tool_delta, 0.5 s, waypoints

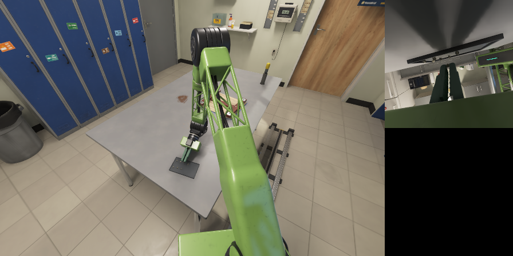R -52 719 510, -38 45 -81, 90 0 -43, 6. Base. Head -5 42. Camera 748, 0 67 74, 100 0 0

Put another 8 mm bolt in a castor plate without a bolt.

R543543324477541451494 B500500500 E501500
